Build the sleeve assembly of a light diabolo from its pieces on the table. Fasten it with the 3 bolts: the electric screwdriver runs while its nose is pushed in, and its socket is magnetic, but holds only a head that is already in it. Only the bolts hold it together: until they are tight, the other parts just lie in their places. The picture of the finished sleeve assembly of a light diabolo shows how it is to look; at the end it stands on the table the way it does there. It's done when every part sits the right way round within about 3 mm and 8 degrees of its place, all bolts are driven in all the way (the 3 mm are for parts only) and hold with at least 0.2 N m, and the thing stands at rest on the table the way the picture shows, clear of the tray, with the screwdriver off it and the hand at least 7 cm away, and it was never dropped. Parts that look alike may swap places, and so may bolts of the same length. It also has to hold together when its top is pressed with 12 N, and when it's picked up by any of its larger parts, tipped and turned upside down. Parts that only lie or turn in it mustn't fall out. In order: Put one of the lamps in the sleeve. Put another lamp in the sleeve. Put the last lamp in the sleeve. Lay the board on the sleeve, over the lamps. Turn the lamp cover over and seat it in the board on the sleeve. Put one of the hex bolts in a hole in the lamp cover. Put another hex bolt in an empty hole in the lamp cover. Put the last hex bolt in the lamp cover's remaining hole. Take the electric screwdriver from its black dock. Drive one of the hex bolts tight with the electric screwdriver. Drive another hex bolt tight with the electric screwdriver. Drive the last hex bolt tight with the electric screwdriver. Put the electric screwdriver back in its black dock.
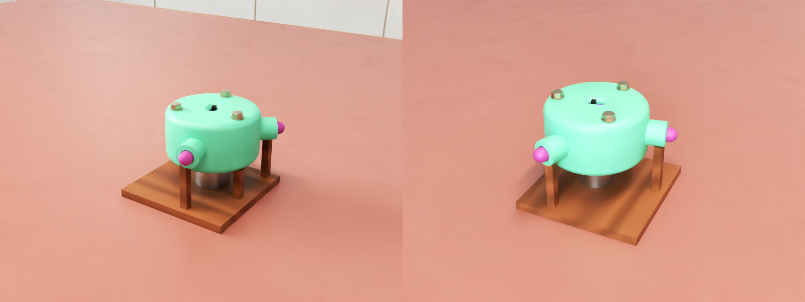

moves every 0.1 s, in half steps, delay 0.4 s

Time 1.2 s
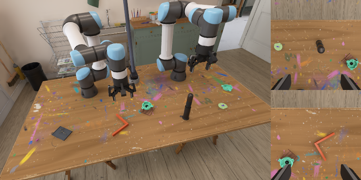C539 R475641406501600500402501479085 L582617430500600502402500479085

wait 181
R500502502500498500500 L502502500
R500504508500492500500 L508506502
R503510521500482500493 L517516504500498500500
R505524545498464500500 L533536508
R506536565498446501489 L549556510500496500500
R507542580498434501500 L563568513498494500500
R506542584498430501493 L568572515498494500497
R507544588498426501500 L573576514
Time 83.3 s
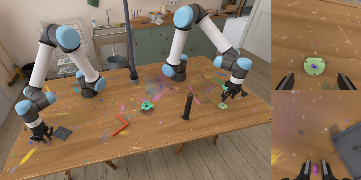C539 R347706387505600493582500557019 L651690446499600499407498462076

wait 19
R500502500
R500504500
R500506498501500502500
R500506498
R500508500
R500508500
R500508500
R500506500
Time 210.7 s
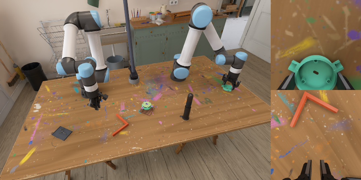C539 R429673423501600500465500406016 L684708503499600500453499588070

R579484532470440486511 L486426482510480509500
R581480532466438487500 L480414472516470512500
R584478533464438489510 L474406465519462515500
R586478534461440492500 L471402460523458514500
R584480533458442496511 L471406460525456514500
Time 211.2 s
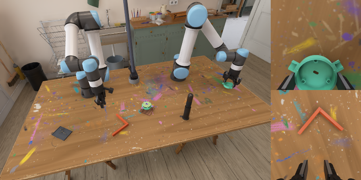C539 R440671428510599489492489401031 L683699502499600501449498586070

R584480535455442497500 L473406460528456513500
R584480535453444499510 L472404462528458513500
R586480536450446502500 L473400460530458512500
R584478533450448504507 L472402462531460510500
R586478534447450507500 L471402460533460506500
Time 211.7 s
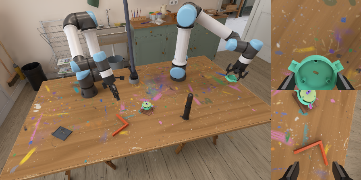C539 R462665437529590467543457421067 L677675493486598517424479562070

R584480533444454509500 L471408460533460506500
R586480536442458510500 L463420460536460505500
R586480534439460512500 L448434462536462503500
R579482530443466513500 L430460466536464503500
R569486527449472514500 L414482466539464501500
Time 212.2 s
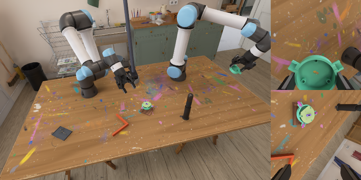C539 R484659447547572448572435476085 L669648483471589534410463522070

R551490521463482509500 L402494463541466500500
R530494512478490505500 L396498464540468497500
R514496503489494501500 L394500463540468496500
L396500462543470494500
L396502462545472493500
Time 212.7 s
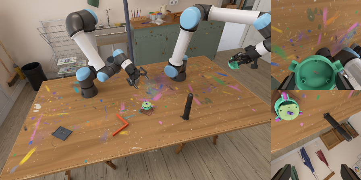C539 R505654456559548435579449534085 L653633473457576549410463478070

R502502500 L398502464543472492500
L395500466543474492500
L397498466544476490500
L397498466546478489500
L397500466548480489500
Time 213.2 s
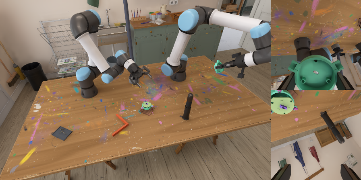C539 R509653457561543434578454543085 L626633463447557562419485444070

L399502465548482489500
L398502462548484489500
L399500465546486489500
L397500466548488487500
L398498464549490485500
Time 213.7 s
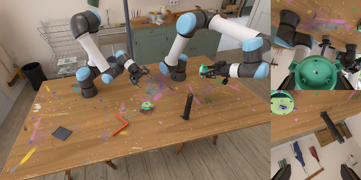C539 R510654458561543434578454543085 L598632454439536570432520430070

L401498465549492485500
L401500465551494486500
L403506468551496486500
L406518479549500485500
L409534494551502486500
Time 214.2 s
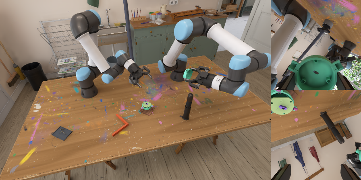C539 R510654458561543434578454543085 L571632444434512574444558441070

L418550507548502487500
L418562515549504485500
L420566523549508485500
L423568526547512485500
L425566527545512486500
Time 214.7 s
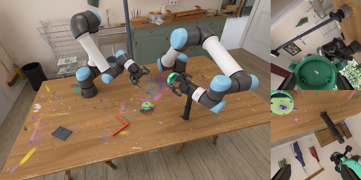C539 R510654458561543434578454543085 L546635438434488574455585474070

L433558522538512489500
L453542515527510492500
L474522506516506496500
L489508501
L496504501502500499500
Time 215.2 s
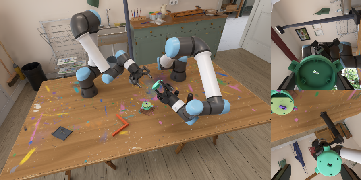C539 R510654458561543434578454543085 L524652444438464569466592518070

hold
hold
hold
hold
hold
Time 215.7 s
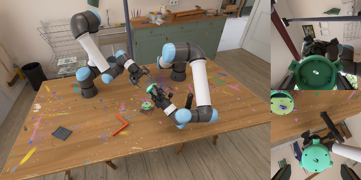C539 R509654458561543434578454543085 L517658446440456567471590533070

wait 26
R500500498
R506502491
R515508483
R523514475
R527516467502500500500
R521514472
R515508483
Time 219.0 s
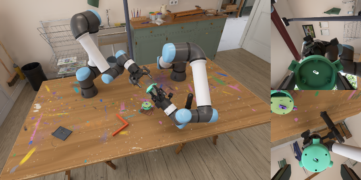C539 R510654457561543434578454543085 L517658446439456567471590533070

R508506492
R505504495
hold
hold
hold
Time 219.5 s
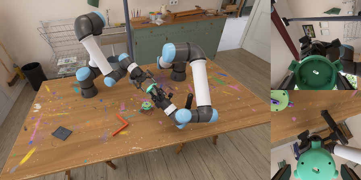C539 R516657450561544434578454542085 L517658446439456567471590533070

hold
R500500500500500500477
hold
hold
hold
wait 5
